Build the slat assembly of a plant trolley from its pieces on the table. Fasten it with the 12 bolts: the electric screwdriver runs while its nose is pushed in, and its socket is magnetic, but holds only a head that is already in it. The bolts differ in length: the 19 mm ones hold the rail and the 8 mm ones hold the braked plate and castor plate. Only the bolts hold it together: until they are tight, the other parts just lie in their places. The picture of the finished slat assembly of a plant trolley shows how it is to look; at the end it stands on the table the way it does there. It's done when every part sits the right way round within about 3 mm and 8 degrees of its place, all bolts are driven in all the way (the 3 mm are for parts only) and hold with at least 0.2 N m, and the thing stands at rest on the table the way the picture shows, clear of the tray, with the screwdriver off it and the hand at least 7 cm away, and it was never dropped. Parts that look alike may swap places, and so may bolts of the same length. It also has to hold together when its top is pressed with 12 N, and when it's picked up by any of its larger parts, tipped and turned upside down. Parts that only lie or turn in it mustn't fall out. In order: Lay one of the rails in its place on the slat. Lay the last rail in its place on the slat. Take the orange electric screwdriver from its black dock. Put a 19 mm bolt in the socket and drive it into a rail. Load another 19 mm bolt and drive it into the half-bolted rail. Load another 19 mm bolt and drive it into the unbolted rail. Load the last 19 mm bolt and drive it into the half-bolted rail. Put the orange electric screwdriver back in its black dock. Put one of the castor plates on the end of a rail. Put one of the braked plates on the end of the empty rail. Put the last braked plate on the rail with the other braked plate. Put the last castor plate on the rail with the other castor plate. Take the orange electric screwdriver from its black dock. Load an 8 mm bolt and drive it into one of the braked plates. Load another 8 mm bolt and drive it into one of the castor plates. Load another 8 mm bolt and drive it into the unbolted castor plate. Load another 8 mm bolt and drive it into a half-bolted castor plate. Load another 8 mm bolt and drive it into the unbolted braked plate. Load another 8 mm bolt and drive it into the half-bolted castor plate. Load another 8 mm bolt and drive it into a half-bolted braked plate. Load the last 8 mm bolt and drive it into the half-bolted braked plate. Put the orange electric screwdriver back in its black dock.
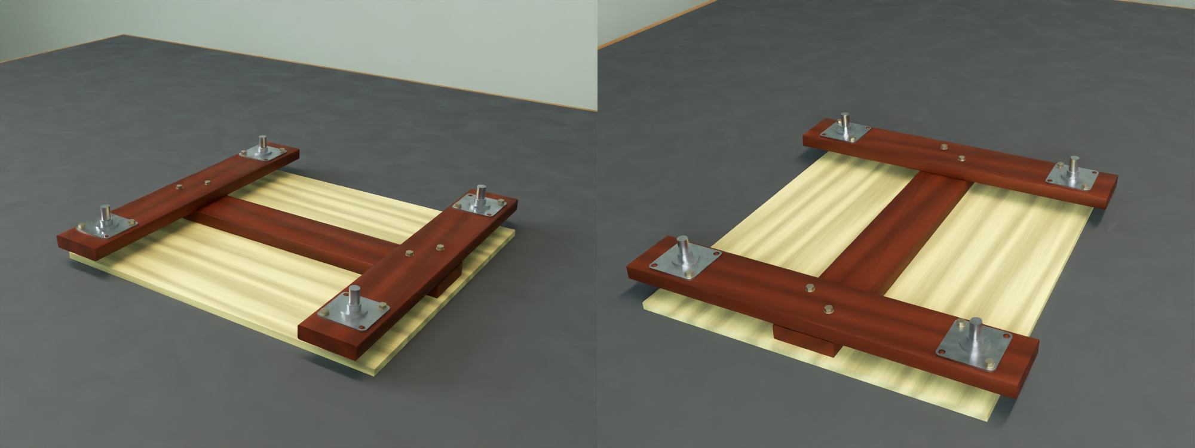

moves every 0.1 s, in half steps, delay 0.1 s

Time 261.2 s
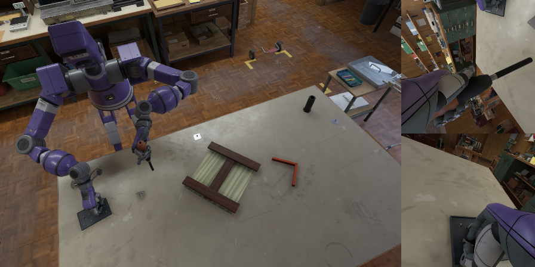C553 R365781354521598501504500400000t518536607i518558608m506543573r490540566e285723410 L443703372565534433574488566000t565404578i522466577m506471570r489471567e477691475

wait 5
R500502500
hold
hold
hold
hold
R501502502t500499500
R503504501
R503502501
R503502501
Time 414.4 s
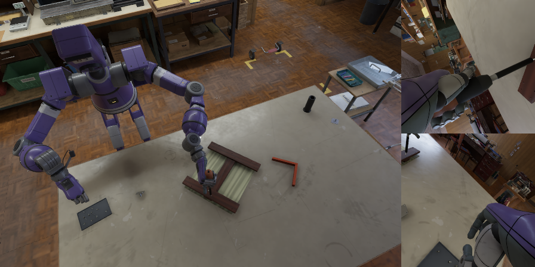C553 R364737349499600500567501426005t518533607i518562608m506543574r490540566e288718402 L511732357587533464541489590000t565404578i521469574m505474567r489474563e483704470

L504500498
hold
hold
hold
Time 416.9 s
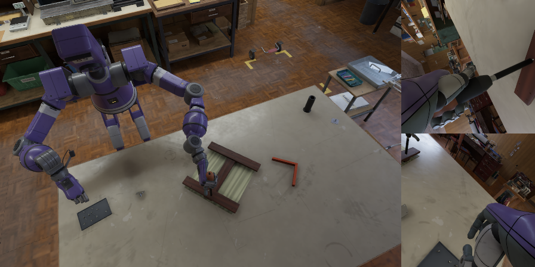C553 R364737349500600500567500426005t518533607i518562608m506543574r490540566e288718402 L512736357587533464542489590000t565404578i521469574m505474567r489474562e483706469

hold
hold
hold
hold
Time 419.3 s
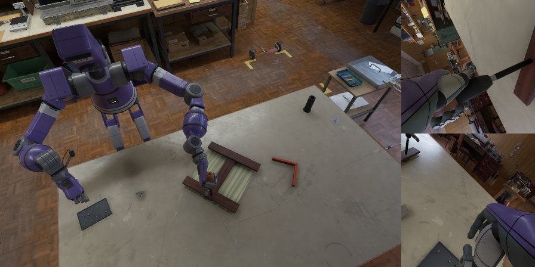C553 R364737349500600500567500426005t518533607i518562608m506543574r490540566e288718402 L512737357587533464541489590000t565404578i521469574m505474567r489474562e482706469

hold
hold
L500510500
hold
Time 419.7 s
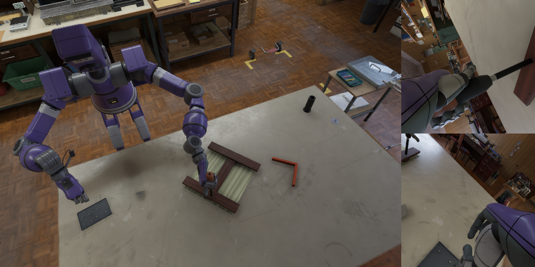C553 R364737349500600500567500426005t518533607i518562608m506543574r490540566e288718402 L512737357587533464541489590000t565404578i521469574m505474567r489474562e482706469

L498512501
hold
hold
hold
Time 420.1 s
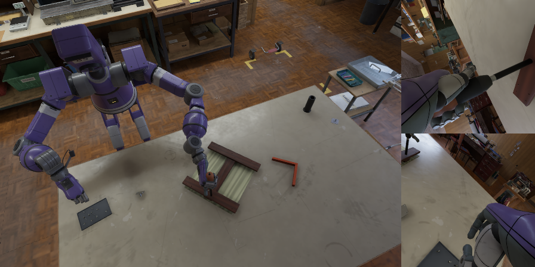C553 R364737349500600500567500426005t518533607i518562608m506543574r490540566e288718402 L512737357587533464542489590000t565404578i521469574m505474567r489474562e482706469

hold
hold
L500510500
hold
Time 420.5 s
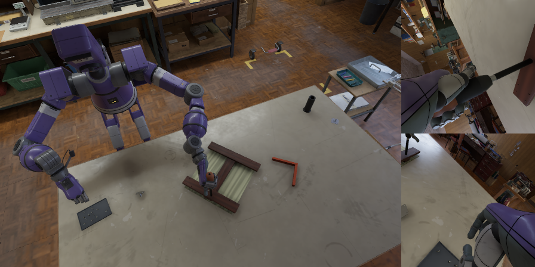C553 R364737349500600500567500426005t518533607i518562608m506543574r490540566e288718402 L512737357587533464541489590000t565404578i521469574m505474567r489474562e482706469

hold
hold
hold
L498510501
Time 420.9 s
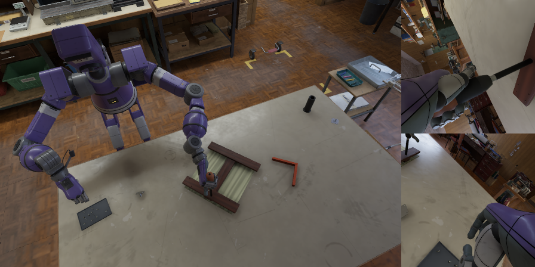C553 R364737349500600500567500426005t518533607i518562608m506543574r490540566e288718402 L512737357587533464541489590000t565404578i521469574m505474567r489474562e482706469

hold
hold
hold
hold
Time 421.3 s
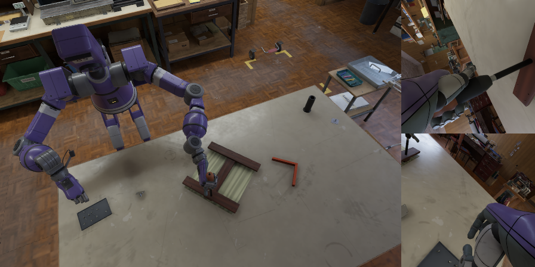C553 R364737349500600500567500426005t518533607i518562608m506543574r490540566e288718402 L512737357587533464541489590000t565404578i521469574m505474567r489474562e482706469

hold
hold
hold
hold
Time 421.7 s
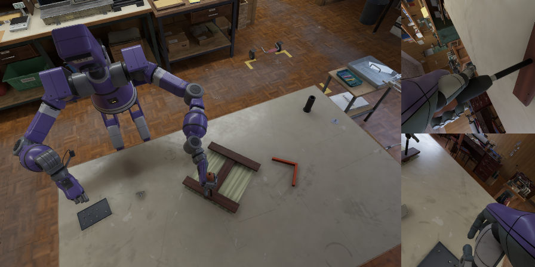C553 R364737349500600500567500426005t518533607i518562608m506543574r490540566e288718402 L512737357587533464541489590000t565404578i521469574m505474567r489474562e482706469

hold
hold
hold
Li500500496m500497495r500497495
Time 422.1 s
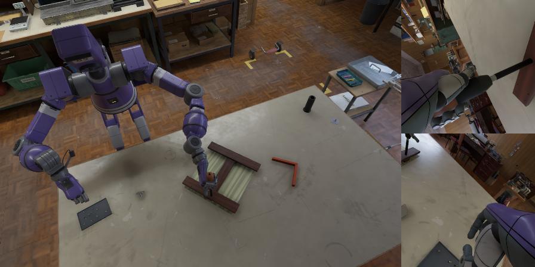C553 R364737349500600500567500426005t518533607i518562608m506543574r490540566e288718402 L512737357587533464541489590000t565404578i521470574m505474566r489474562e482706469

hold
Lm500498494
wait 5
L498506501
L498502501
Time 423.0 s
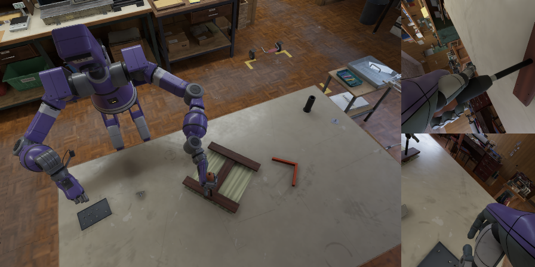C553 R364737349500600500567500426005t518533607i518562608m506543574r490540566e288718402 L512737357587533464541489590000t565404578i521470574m505474566r489475562e482706469

hold
L498502501
L498502501
hold
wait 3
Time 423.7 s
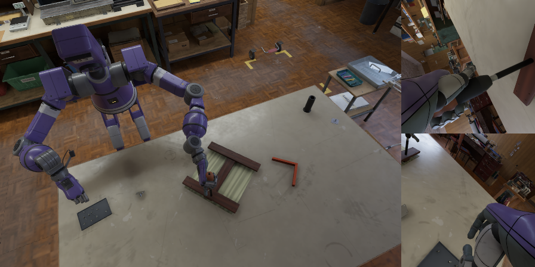C553 R364737349499600500567501426005t518533607i518562608m506543574r490540566e288718402 L512737357587533464541489590000t565404578i521470574m505474566r489475562e482706469

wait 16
L500500500
hold
L500498500
hold
hold
L500496500
hold
hold
L498496501
hold
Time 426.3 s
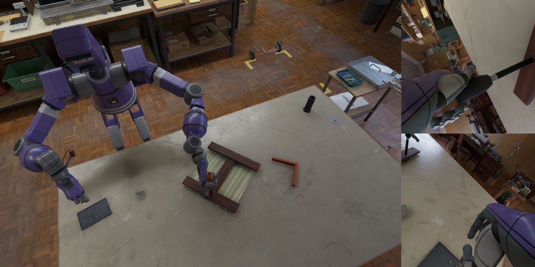C553 R364737349499600500567501426005t518533607i518562608m506543574r490540566e288718402 L512737357587533464541489590000t565404578i521470574m505474566r489475562e482706469

L498494501
hold
L500494500
L500496500
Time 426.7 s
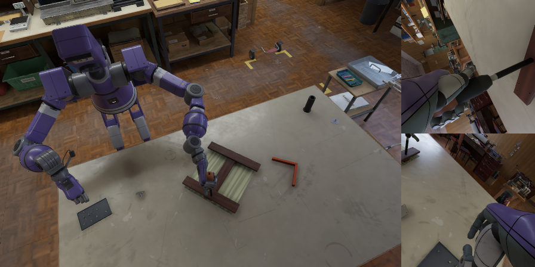C553 R364737349499600500567501426005t518533607i518562608m506543574r490540566e288718402 L512736357587532464541489590000t565404578i521470574m505474566r489475562e483706470

hold
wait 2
L498498501
hold
L501496502
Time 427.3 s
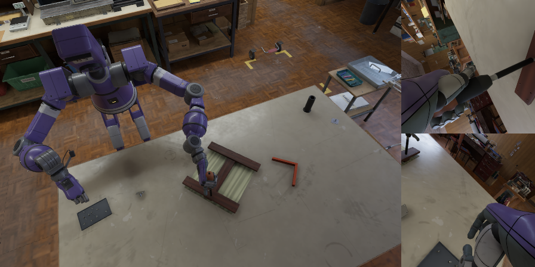C553 R364737349499600500567501426005t518533607i518562608m506543574r490540566e288718402 L512736357587533464541489590000t565404578i521470574m505474566r489475562e483706469

hold
hold
hold
L500498500
hold
hold
L498498501
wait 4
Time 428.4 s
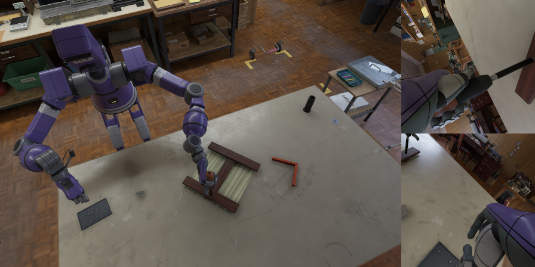C553 R364737349499600500567501426005t518533607i518562608m506543574r490540566e288718402 L512735357587533464541489590000t565404578i521470574m505474566r489475562e483706470

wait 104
L500492500
L498484501
L498466501
L496448502
L489430506501502502500
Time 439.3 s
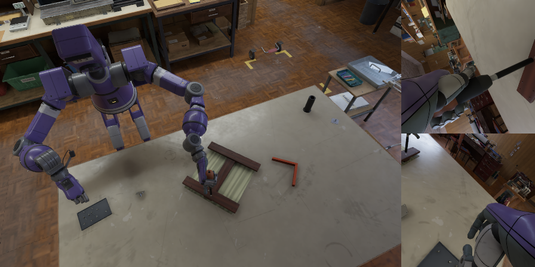C553 R364737349499600500567501426005t518533607i518562608m506543574r490540566e288718402 L512732357587533464541489590000t565404578i521470574m505474566r489475562e483704470

L475420509501504502500e513458511
L452426512500510500500
L426444514500514500500
L409464516501516502500
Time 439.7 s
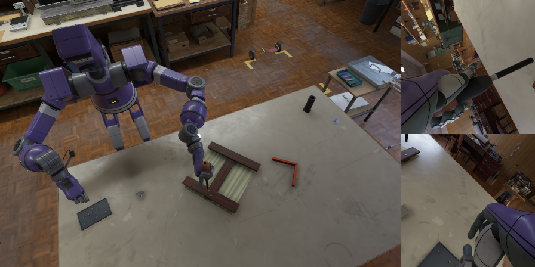C553 R364737349499600500567501426005t518533607i518562608m506543574r490540566e288718402 L506716359586533460545489589000t565404578i521470574m505474566r489475562e486697472

L404472515499516503500
L400478516499518503500
L400478516501518502500e503490501
Re496494497 L405478516501516502500
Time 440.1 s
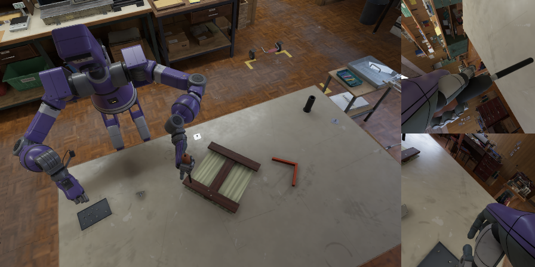C553 R364737349499600500567501426005t518533607i518562608m506543574r490540566e288718402 L486710362580533450556490582000t565404578i521470574m505474566r489475562e487695475

L409478516501516502500
L418482516501516502500
L428486513501514502500
L441486508501510502500
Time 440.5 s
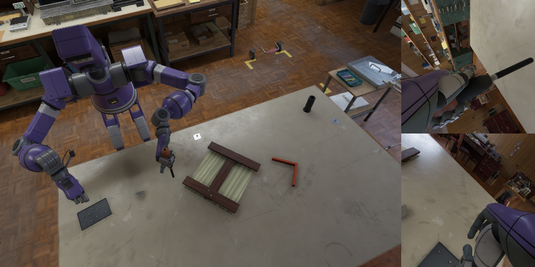C553 R364737349500600500567501426005t518533607i518562608m506543574r490540566e287717401 L466706365573533440566490575000t565404578i521470574m505474566r489475562e487694473

L451486505500508500500
L464490505500506500500
L477494503501504502500
L488496502
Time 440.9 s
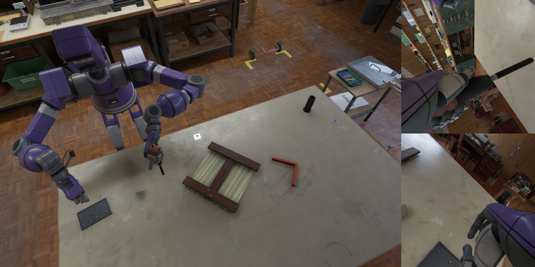C553 R364737349499600500567501426005t518533607i518562608m506543574r490540566e287717401 L455703367569533436570490570000t565404578i521470574m505474566r489475562e486693471

hold
hold
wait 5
B500500504
B500500516
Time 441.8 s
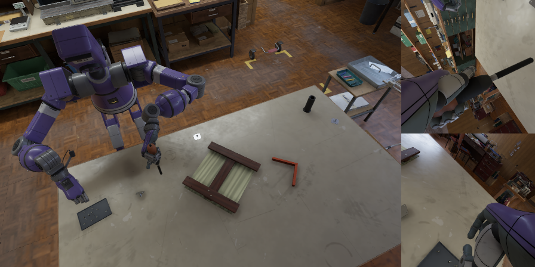C553 R364737349499600500567501426005t518533607i518562608m506543574r490540566e287717401 L454703367569533435571490570000t565404578i521470574m505474566r489475562e485693470

B501500534
B501500550
B501499560
B501499560
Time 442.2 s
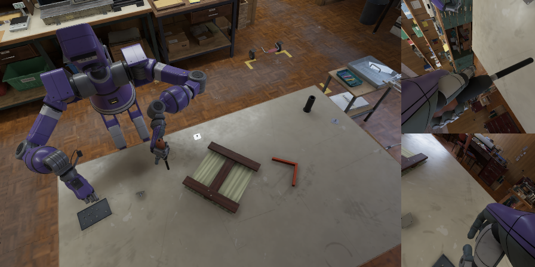C553 R377737350500600500573500432005t518533607i518562608m506543574r490540566e296717395 L465703375574533442564490576000t565404578i521470574m505474566r489475562e488693481

B501499553
B501500540
L500500500 B501500523
hold
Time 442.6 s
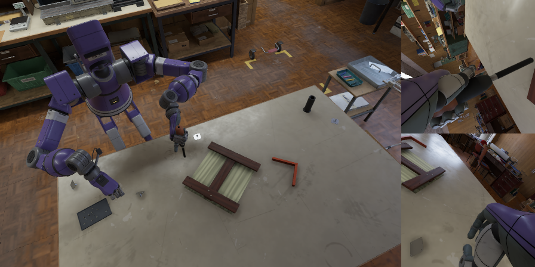C553 R398737353499600500582501443005t518533607i518562608m506543574r490540566e313717385 L482703391582533453553490584000t565404578i521470574m505474566r489475562e489693500

hold
hold
hold
hold
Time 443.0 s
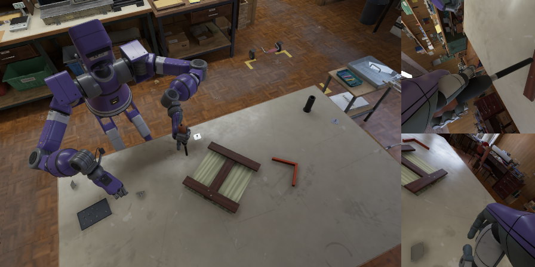C553 R402737354499600500584501445005t518533607i518562608m506543574r490540566e314717385 L484703394583533455551490586000t565404578i521470574m505474566r489475562e489693502

hold
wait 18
R495504498
R488508495500496500500
R477518490504490498500
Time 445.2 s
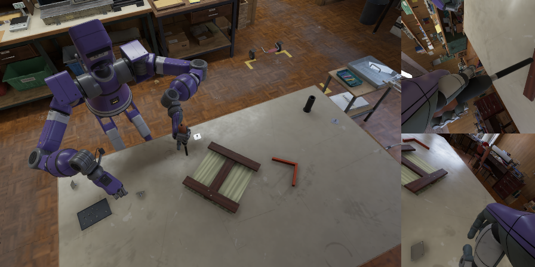C553 R401738354499600500584501446005t518533607i518562608m506543574r490540566e314717385 L484703394583533455551490586000t565404578i521470574m505474566r489475562e489693502

R463528486505484497500
R450540481507478496500
R440546477509470495500
R432552475511466494500
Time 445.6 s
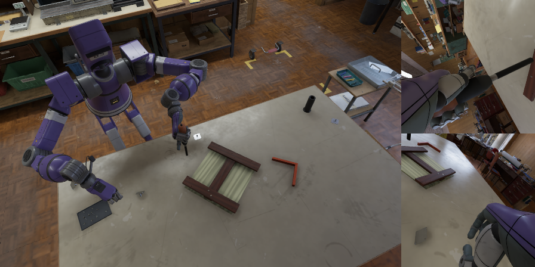C553 R394743351501600504589501455005t518533607i518562608m506543574r490540566e306717387 L484703394583533455551490586000t565404578i521470574m505474566r489475562e489693502

R427556473512466496500
R424554472512464496500
R425546469512464498500
R431532471511466499500
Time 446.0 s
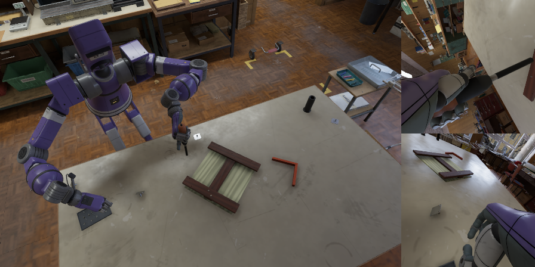C553 R377756345502599514599500483005t518533607i518562608m506543574r490540566e300717391 L484703394583533455551490586000t565404578i521470574m505474566r489475562e489693502

R433520472509468500500
R440522477507472501500
R454532481507478501500
R467540485505486502500
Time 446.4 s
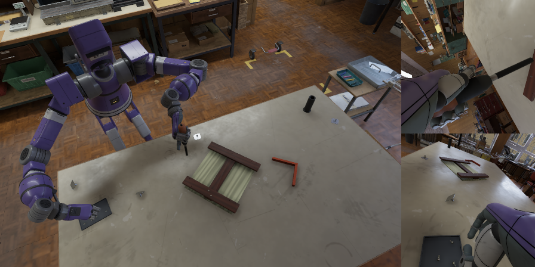C553 R363762340499598521600500505005t518533607i518562608m506543574r490540566e303717389 L484703394583533455551490586000t565404578i521470574m505474566r489475562e489693502

R481542490
R488534495499498503500
R495524498
R496512497
